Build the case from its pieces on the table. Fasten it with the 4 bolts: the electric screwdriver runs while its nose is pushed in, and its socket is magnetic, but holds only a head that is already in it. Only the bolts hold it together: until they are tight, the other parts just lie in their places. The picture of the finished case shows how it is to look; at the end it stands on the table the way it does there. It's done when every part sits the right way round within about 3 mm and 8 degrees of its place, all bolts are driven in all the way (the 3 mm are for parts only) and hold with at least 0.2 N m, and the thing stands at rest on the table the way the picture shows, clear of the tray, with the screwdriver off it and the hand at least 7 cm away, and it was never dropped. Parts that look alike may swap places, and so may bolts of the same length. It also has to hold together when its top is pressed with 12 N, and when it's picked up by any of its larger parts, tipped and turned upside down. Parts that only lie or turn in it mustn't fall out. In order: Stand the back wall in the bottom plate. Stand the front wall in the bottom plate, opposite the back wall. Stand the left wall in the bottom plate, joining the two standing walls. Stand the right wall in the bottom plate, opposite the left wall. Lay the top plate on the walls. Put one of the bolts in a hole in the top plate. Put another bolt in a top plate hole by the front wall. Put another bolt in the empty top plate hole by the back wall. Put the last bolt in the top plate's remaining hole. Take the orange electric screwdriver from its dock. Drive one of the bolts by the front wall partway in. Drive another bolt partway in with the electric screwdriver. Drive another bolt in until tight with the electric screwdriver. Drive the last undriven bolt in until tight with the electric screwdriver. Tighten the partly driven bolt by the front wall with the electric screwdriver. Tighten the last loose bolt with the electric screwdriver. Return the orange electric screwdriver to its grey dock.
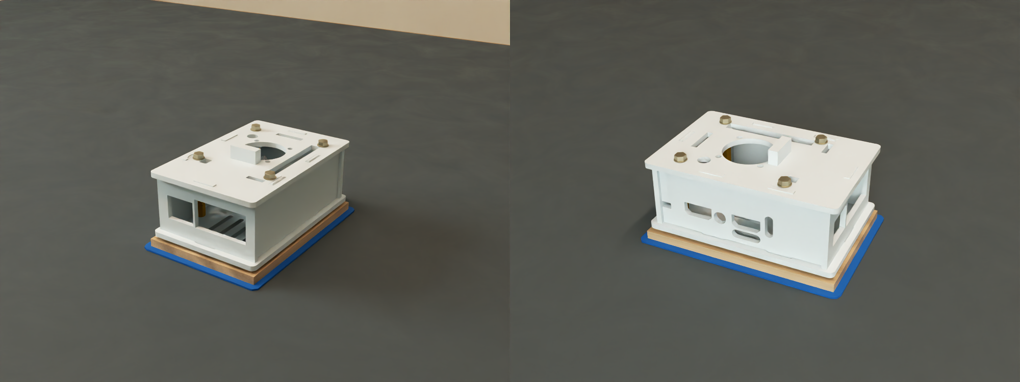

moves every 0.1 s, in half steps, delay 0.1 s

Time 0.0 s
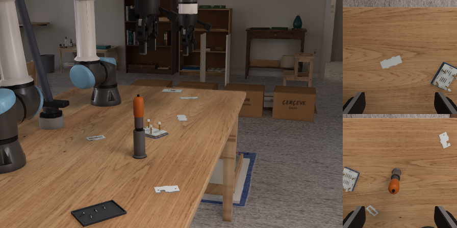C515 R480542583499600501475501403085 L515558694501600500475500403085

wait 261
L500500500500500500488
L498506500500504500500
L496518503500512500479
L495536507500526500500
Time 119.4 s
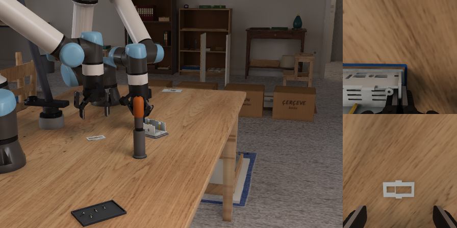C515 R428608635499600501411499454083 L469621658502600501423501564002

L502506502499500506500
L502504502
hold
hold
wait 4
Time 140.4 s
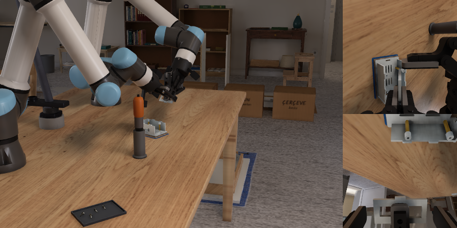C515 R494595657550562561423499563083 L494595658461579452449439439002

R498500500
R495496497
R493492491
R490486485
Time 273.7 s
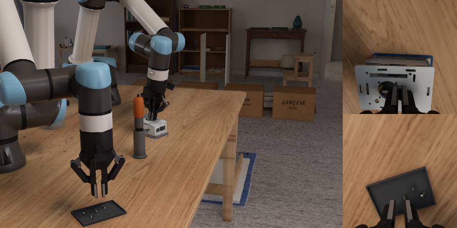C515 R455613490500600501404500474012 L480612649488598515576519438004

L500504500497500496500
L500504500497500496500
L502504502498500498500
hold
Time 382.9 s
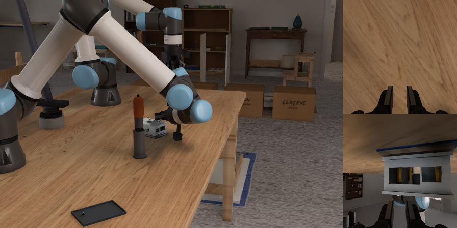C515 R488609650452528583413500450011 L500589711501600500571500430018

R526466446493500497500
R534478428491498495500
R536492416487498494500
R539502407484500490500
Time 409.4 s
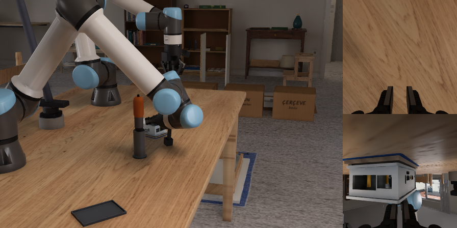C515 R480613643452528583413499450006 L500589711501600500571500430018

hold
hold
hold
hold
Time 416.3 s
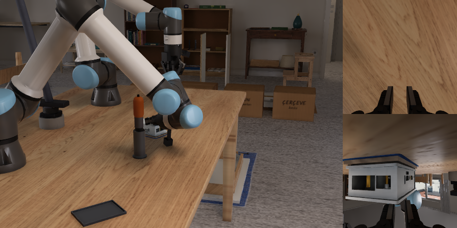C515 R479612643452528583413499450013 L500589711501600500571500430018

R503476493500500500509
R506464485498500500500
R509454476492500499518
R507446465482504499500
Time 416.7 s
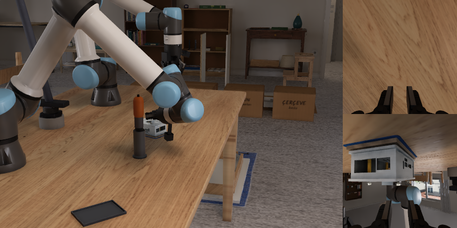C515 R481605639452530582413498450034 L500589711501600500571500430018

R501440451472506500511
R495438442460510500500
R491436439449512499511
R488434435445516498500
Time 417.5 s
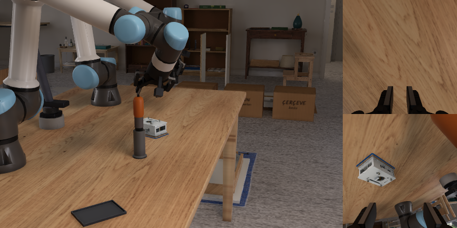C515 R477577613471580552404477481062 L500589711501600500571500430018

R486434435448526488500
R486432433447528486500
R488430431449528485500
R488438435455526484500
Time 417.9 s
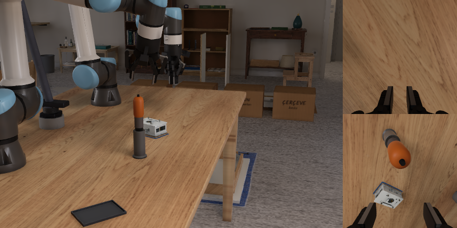C515 R474562598488597523402485509062 L500589711501600500571500430018

R490446445461522485500
R492460459472518488500
R496472472480512491500
R498488486489506496500
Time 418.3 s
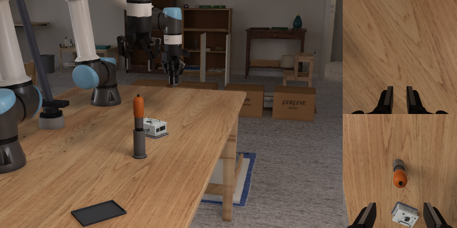C515 R473553589499600503403498525062 L500589711501600500571500430018

R499496496
hold
hold
hold
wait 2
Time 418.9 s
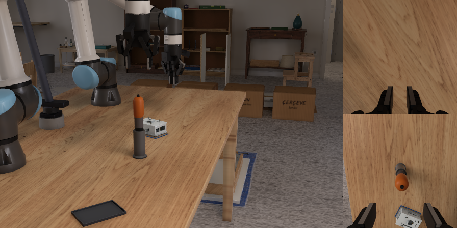C515 R473553588499600501403499526062 L500589711501600500571500430018

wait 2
R500502500
R500512502
R498526502
R497546507
R497564508
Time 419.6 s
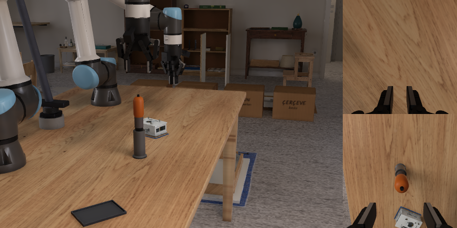C515 R472559589499600501403499526062 L500589711501600500571499430018

R497574508
R497576507
R497574505
R499568504
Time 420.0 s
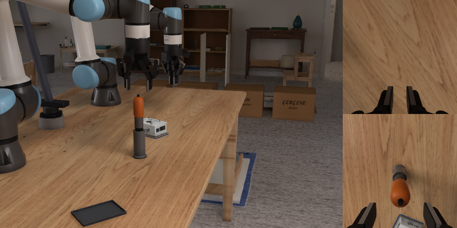C515 R472575590499600501403499526062 L500589711501600500571499430018

R500562502
R500554500
R500542500
R502530500
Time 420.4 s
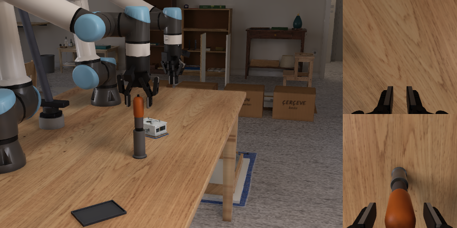C515 R472587590499600501403499526062 L500589711501600500571499430018

R500518500
R500510500
hold
hold
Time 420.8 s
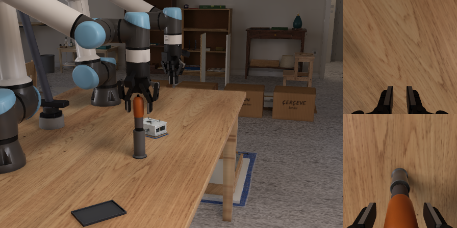C515 R472590590499600501403499526062 L500589711501600500571500430018

hold
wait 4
R500500500500500500460
R500500500500500500460
R500500500500500500460
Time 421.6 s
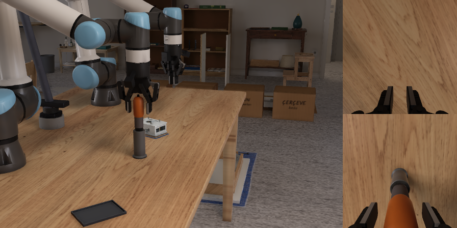C515 R472589590499600501403499526034 L500589711501600500571500430018

R500500500500500500466
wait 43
L500500498500502502497
R500492500 L498504488501506506507
R500480500 L496510472502512512506
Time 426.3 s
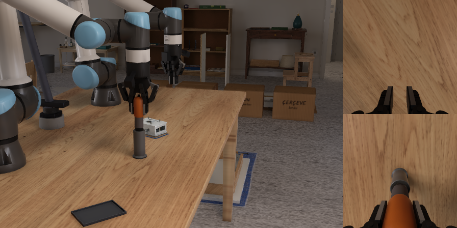C515 R472589590499600501403499526034 L500589711500600500571500429015

R500462500 L493514451505522521500
R500444500 L488518433504532530490
R502432500 L482524420502540538496
R502428500 L478528408501544546500
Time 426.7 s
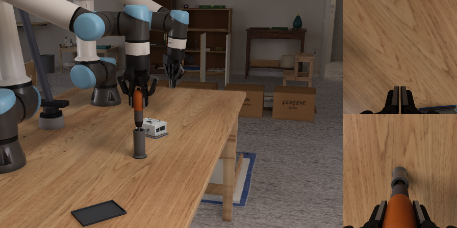C515 R472580590500600501403500526034 L498593699483598505554514417000

R500430498500500502500 L480528404499544549500
R498432500 L482526404495542549500
R501436506 L481528402489540552500
R505444518 L482528404488538552500
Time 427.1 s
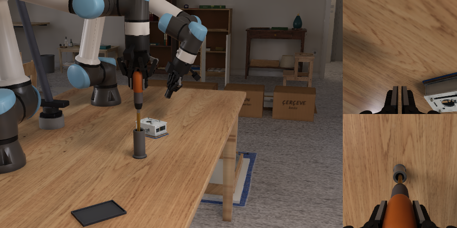C515 R472565591499600501403499526034 L494599678453587515517526405004

R508460539 L481530402484536555500
R509478561 L484528403482532553500
R512500579 L485530411481528551500
R513514591 L484530421482524545500
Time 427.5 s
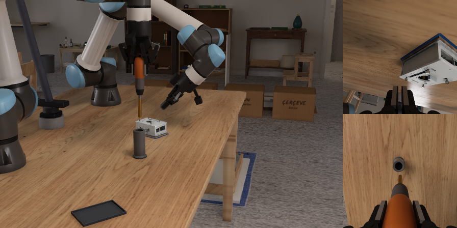C515 R474558601499600500403499526034 L490605657429566522483514402004

R512520597 L488530443487516534500
R513520601 L492526461491508524500
R513520599 L497520480496504513500
R514520595 L499514492
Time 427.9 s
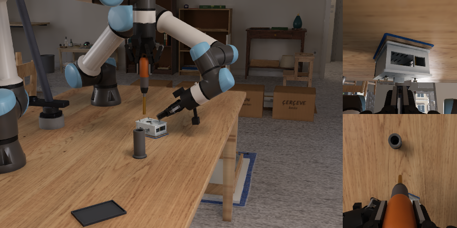C515 R476563622499600500403499526034 L488611646419552526470501405004

R511520589 L500506498
R510524579
R506528558 L500500500
R506532540
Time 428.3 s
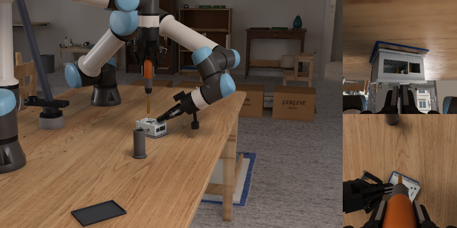C515 R478568640499600500403499526034 L488612646418551526470500405004

R503532522
R501530508
R500522500
R500514500
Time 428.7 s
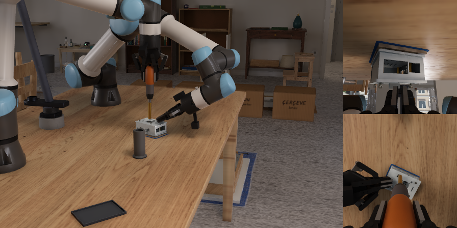C515 R479575644499600500403499526034 L488612646418551526470500405004

hold
hold
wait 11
R502498500
R504498499
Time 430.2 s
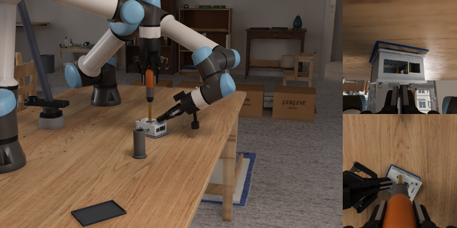C515 R479576644499600500403499526034 L488612646418551526470500405004

R506498499
hold
R502500500
hold
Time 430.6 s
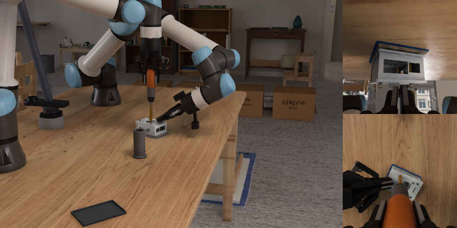C515 R480576644499600500403499526034 L488612646418551526470500405004

hold
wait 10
R500500500
R500502500
R502502500
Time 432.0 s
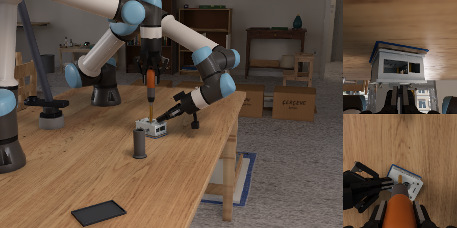C515 R480577644499600500403499526034 L488612646418551526470500405004

hold
R500498502
R498500502
R496500501
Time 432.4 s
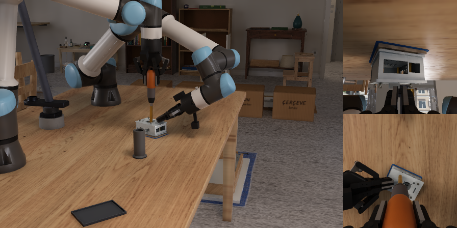C515 R480577644499600500403499526034 L488612646418551526470500405004

hold
R498498498
R499500496
R502500498
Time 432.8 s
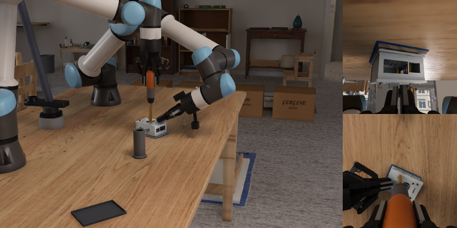C515 R479577644499600500403499526034 L488612646418551526470500405004

R504500499
R502500502
R501500504
R498500502
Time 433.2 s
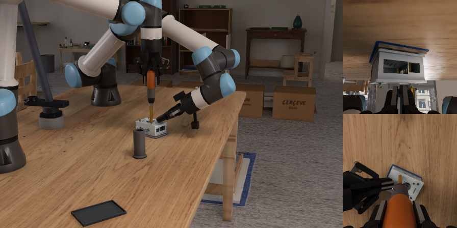C515 R480577644499600500403499526034 L488612646418551526470500405004

hold
hold
hold
hold
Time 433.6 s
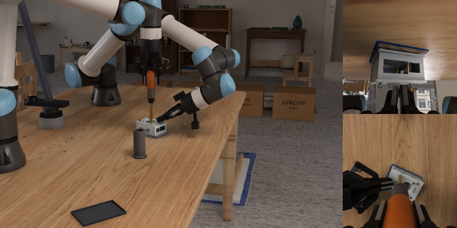C515 R480577644499600500403499526034 L488612646418551526470500405004

hold
hold
hold
hold
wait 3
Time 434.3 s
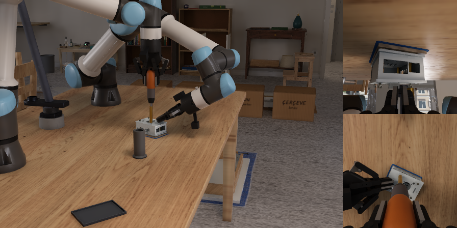C515 R480577644499600500403499526034 L488612646418551526470500405004

hold
R500502500500498500500
R500502500500472500500
R500502500500434500500
R498502500500414502500
R498502500500410502500
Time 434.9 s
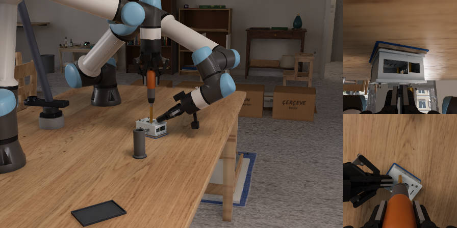C515 R480577644499600501400499493034 L488612646418551526470500405004

R498502500500408500500
R500502500498410500500
R502502500498408500500
R502502500500408500500
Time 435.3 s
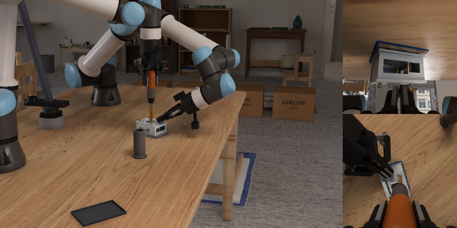C515 R479577644499600501428499431034 L488612646418551526470500405004

R502502500500408500500
R500502500498408500500
R500502500498408498500
R500502500500410498500
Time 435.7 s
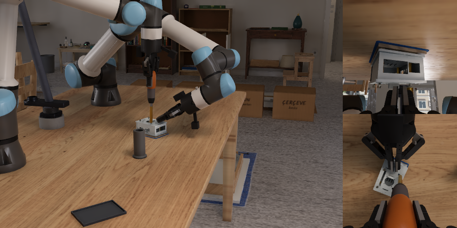C515 R480577644498600501481500402034 L488612646418551526470500405004

R500502498500436500500
R500502500500474500500
R500502500
hold
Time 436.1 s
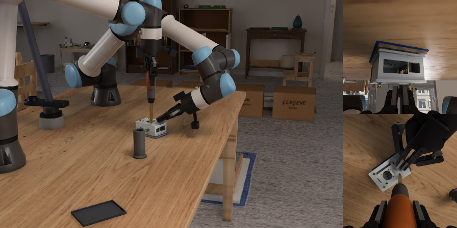C515 R479577644498600500527501404034 L488612646418551526470500405004

hold
hold
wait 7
R500500498
R500498498
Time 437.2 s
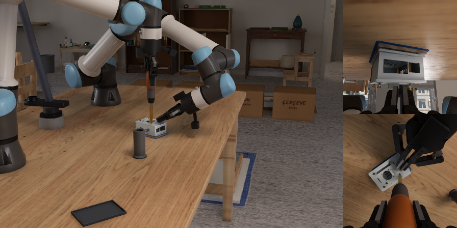C515 R479577644498600501527501404034 L488612646418551526470500405004

R500498498
hold
R500500500
hold
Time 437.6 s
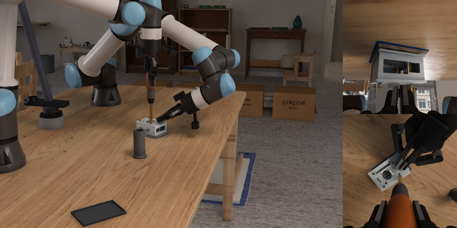C515 R479578644498600500527501404034 L488612646418551526470500405004

R500500500
hold
hold
hold
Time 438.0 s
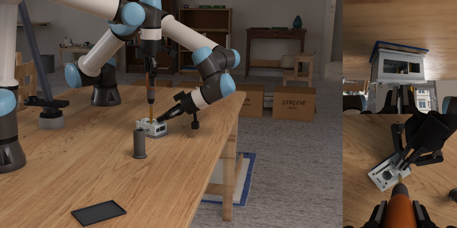C515 R479578644498600500526501404034 L488612646418551526470500405004

hold
hold
hold
hold
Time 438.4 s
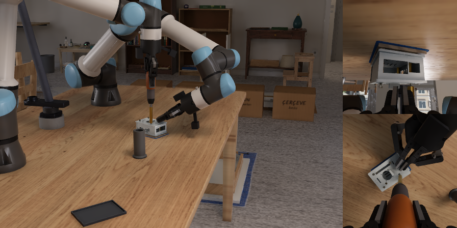C515 R479578644498600500526501404034 L488612646418551526470500405004

hold
hold
hold
hold
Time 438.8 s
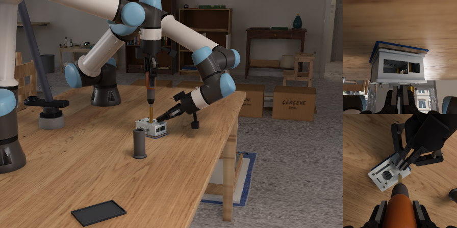C515 R479578644498600500526501404034 L488612646418551526470500405004

R500500500
R500504500
R500506500
R500508500
R500508500
R498508500
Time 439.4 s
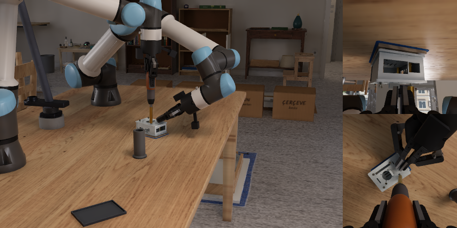C515 R479578644498600500526501404034 L488612646418551526470500405004

R498508500
R498508500
hold
hold
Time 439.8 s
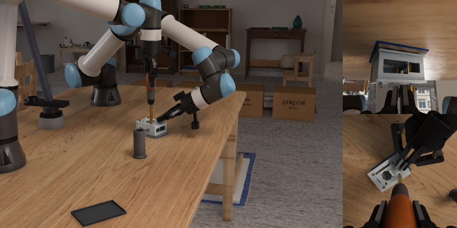C515 R479578644499600500526501404034 L488612646418551526470500405004

hold
hold
hold
hold
